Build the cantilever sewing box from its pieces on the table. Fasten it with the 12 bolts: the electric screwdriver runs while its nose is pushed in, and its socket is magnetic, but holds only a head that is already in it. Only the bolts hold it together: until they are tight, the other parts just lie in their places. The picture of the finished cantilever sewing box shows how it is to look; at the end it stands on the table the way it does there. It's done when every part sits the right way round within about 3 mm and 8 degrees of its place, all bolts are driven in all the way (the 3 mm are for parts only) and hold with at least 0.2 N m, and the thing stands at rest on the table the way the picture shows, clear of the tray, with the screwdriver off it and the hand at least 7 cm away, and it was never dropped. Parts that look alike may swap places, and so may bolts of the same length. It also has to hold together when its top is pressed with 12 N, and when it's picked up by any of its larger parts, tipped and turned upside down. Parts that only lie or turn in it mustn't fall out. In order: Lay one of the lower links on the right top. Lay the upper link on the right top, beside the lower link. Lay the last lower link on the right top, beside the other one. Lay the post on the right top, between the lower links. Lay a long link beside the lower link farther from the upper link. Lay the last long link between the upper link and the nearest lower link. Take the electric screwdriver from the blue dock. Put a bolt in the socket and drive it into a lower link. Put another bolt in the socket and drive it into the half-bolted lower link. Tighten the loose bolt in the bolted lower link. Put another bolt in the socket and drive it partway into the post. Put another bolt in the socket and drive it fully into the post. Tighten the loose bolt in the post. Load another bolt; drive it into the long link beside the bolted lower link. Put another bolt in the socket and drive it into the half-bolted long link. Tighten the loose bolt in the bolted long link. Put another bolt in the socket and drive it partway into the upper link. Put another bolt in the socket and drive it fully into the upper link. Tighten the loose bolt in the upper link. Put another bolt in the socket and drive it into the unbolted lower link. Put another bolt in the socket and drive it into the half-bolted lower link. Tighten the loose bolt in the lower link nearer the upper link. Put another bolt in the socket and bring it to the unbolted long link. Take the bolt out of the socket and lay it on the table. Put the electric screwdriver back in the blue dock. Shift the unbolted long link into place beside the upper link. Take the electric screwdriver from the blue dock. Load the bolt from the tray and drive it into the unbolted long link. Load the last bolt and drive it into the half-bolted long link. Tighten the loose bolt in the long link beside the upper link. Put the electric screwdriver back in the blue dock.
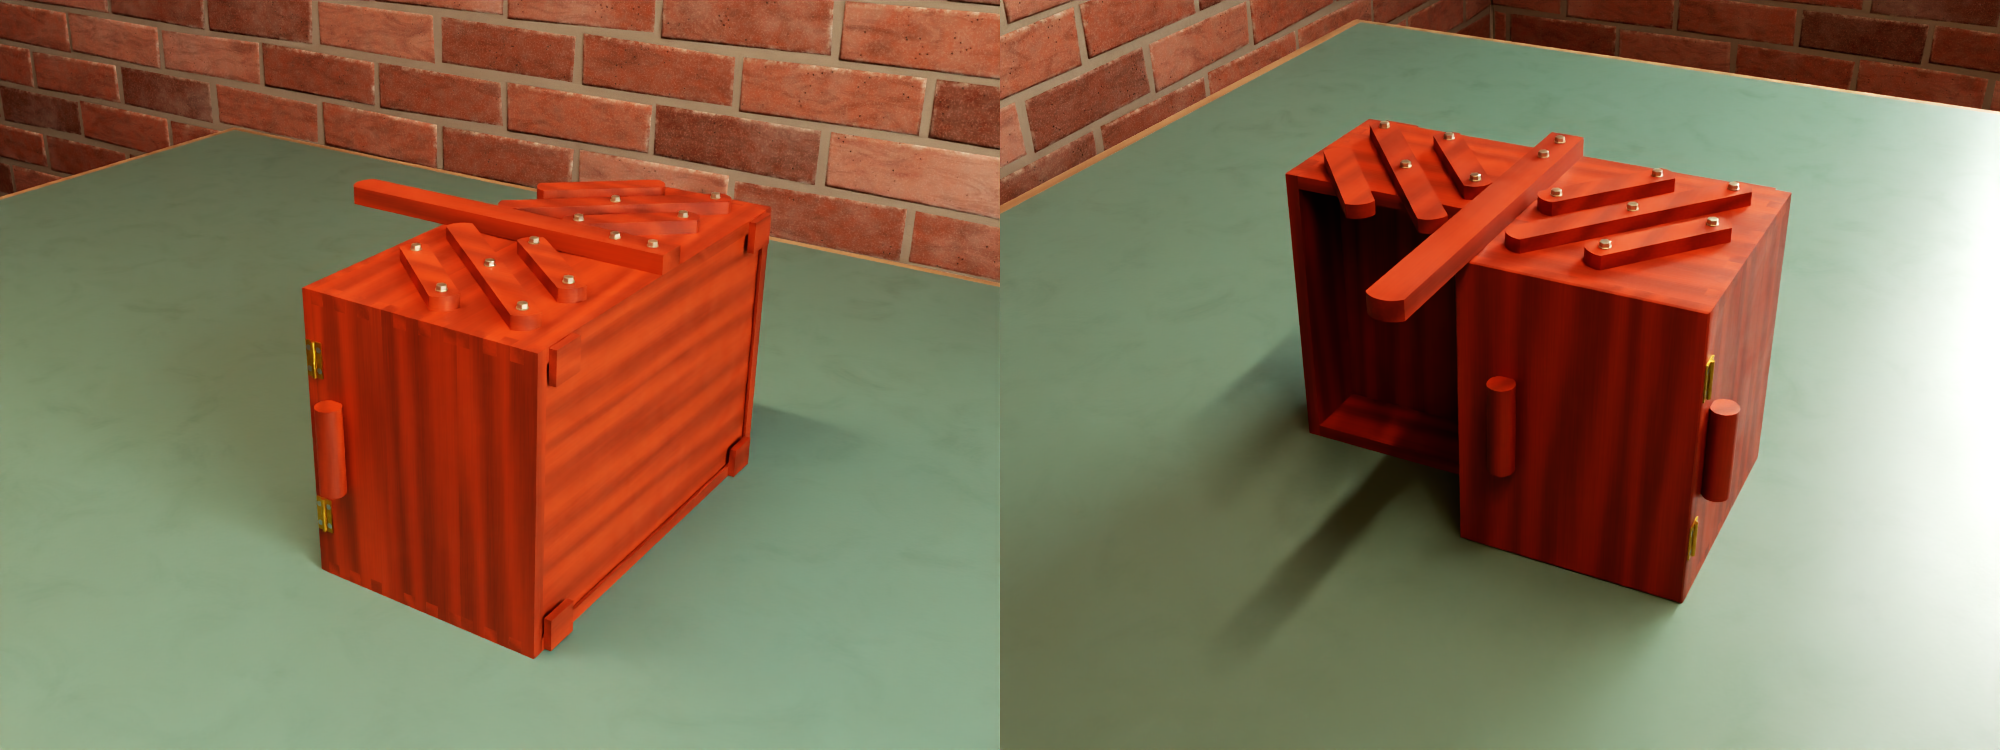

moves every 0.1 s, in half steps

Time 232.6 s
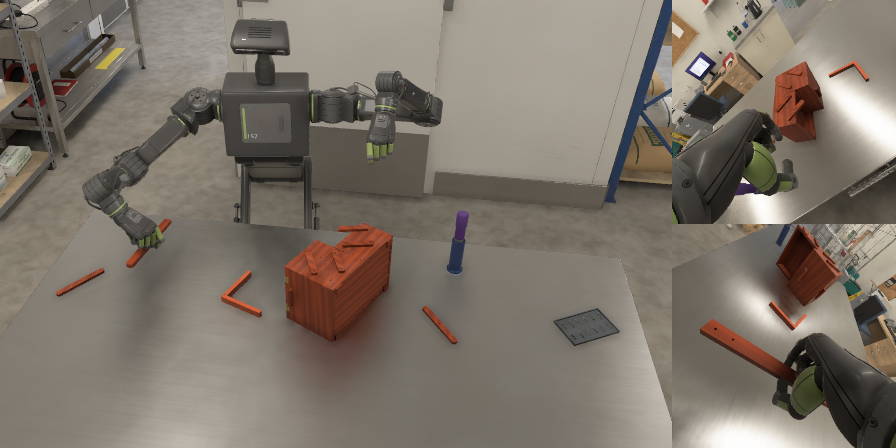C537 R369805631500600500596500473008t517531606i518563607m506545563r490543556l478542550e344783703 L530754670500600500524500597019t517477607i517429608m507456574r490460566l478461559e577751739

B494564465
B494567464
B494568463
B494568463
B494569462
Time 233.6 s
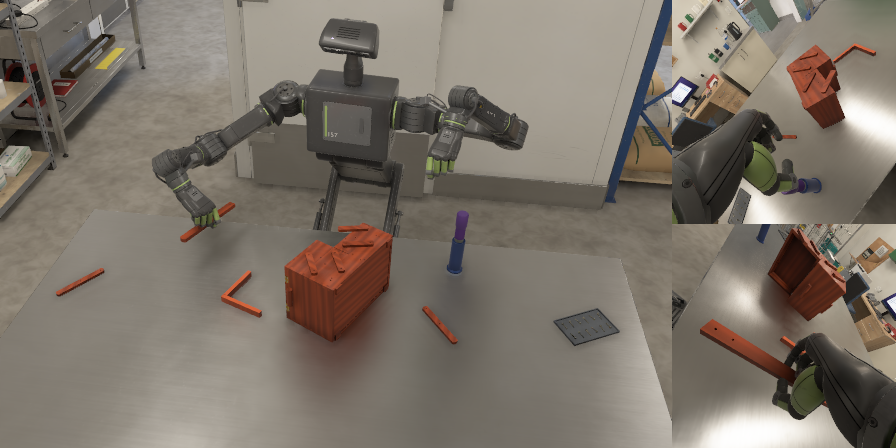C537 R405805656500600500586500449008t517531606i518563607m506545563r490543556l478542550e402783733 L571754652500600500549500587019t517477607i517429608m507456574r490460566l478461559e636751704

B495556469
B495552471
B495547475
B496542478
B497536480
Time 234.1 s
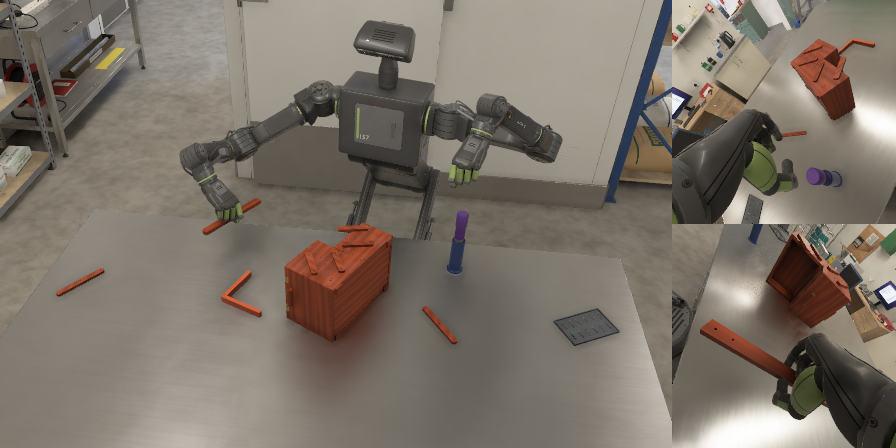C537 R423805664500600500580500440008t517531606i518563607m506545563r490543556l478542550e425783740 L587754640500600500558500581019t517477607i517429608m507456574r490460566l478461559e656751687

Ri502491495 B497529484
B497523487
B498516491
B499509495
hold
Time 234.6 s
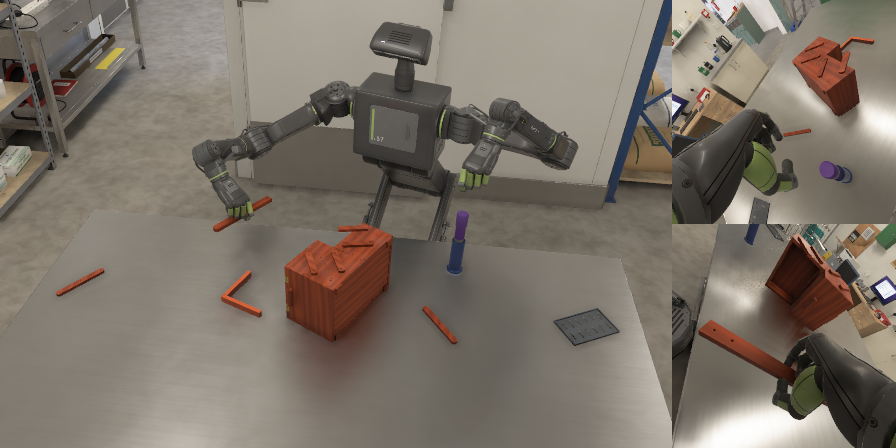C537 R429805667500600500577500436008t517531606i518563607m506545563r490543556l478542550e435783743 L592754636500600500562500579019t517477607i517429608m507456574r490460566l478461559e663751680

hold
hold
hold
hold
hold
